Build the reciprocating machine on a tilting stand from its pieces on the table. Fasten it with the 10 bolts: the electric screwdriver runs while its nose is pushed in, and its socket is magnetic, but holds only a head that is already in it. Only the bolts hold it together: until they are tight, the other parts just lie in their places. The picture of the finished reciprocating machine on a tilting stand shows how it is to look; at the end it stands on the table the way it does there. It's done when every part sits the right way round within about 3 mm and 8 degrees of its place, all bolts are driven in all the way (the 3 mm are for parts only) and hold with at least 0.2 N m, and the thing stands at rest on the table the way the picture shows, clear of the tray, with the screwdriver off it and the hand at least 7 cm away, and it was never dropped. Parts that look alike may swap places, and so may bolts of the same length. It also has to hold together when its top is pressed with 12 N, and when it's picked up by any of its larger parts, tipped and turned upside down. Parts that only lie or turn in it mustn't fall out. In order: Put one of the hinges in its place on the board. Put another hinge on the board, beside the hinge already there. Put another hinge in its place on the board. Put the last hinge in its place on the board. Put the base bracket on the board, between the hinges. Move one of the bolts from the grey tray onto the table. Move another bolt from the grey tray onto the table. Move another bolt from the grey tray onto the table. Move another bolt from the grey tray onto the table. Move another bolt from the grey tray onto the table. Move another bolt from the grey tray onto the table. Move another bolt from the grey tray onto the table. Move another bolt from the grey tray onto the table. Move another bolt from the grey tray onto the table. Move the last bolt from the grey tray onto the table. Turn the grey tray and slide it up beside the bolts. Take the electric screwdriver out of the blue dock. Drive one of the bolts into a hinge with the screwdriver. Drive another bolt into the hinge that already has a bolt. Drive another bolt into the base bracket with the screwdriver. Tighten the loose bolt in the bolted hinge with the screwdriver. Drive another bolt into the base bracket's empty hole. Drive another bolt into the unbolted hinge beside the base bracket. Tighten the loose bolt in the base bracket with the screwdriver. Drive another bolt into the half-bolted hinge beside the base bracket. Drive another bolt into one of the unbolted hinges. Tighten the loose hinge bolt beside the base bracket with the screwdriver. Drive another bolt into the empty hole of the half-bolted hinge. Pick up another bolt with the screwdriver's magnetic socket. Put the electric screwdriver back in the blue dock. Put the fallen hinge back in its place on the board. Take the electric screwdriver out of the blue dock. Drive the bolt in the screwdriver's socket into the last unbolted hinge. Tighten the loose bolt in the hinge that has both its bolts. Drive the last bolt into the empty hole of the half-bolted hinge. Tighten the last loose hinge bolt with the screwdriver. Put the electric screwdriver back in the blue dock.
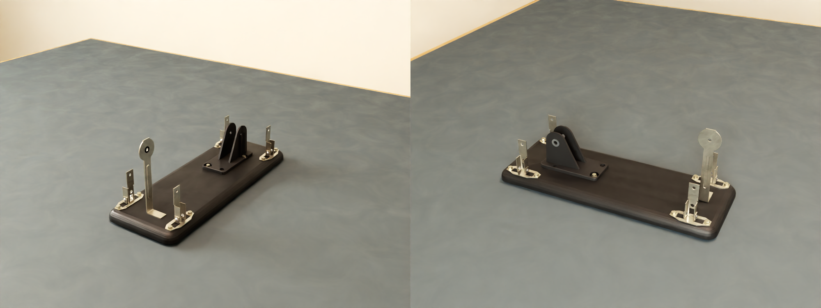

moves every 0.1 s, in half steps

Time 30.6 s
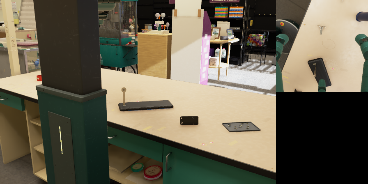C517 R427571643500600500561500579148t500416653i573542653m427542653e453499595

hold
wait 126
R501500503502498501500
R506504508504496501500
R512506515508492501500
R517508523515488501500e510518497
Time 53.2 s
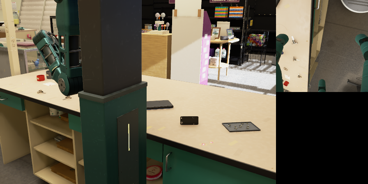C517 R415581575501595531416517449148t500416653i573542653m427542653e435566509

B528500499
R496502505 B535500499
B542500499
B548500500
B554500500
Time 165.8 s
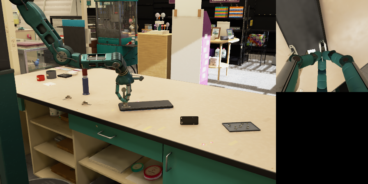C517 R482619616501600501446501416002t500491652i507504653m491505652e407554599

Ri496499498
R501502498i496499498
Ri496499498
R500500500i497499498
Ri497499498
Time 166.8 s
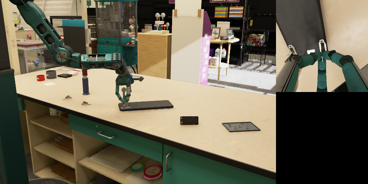C517 R482619615501600501447501415002t500491653i508504653m491505652e407554599

Ri501501500m499501500
Rt500498500m498501500
Rt500498500i502501500m497501500
Rt500496500i503502500m497502500
Rt500492500i508505500m493504500
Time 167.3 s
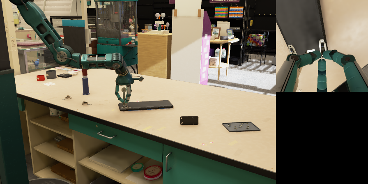C517 R482619615501600501447501415009t500487652i510506653m488507652e407554599

Rm495503501
Rt500495500
hold
hold
hold
R500490500
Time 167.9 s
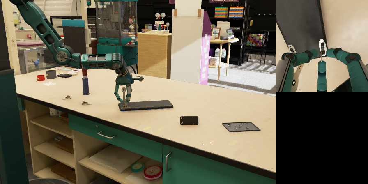C517 R482619615501600501447501415022t500481652i517510653m483510653e407554599

R500476500
R500468500
R498466499
R498474499
hold
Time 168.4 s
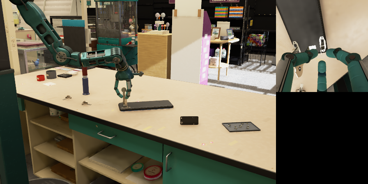C517 R482612615501600501447501415022t500481652i517510653m483510653e406554599

hold
hold
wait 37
R500494500
R502480501
R502468501
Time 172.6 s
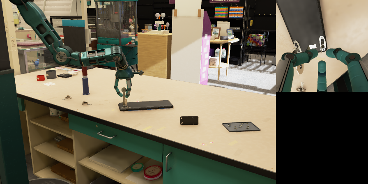C517 R482610615501600501447501415022t500481652i517510653m483510653e407554599

R500460500
R497460501
R495460502
R492462506499502502500t500496500i503502500m497502500
R486464510499504502500t500491500i508504500m492504500
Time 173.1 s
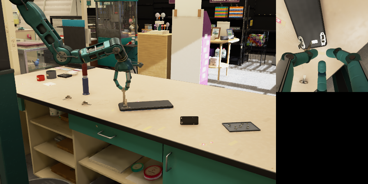C517 R482600616500600501447501415023t500480652i517510653m483510653e407554599

R482468515500506500500t500486500i512507500m488507500
R476474519500508500500t500483500i515509500m485509500
R473478522499508502500t500482500i516509500m484509500
R469484521499508502500t500482500i516510500m484509500
R469488523500508500500t500482500i516510500m484509500
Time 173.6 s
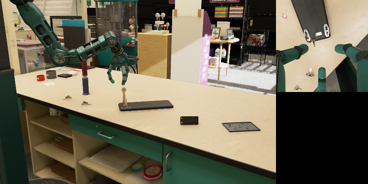C517 R475593621500600501441500419070t500456653i537521653m463521653e402557602

R468492525500508500500t500482500i517510500m483510500
R467494527499508502500t500487499i513508499m487508499
R468494525499510502500t500492500
R469492523500510500500
R469494521500508500500
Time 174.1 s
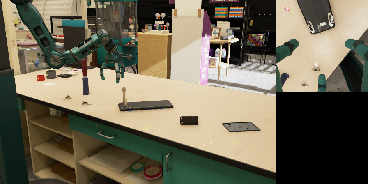C517 R467591627500600500435500424109t500437652i554531652m446531652e395560604

R474494518500506500500
R485496512
hold
hold
hold
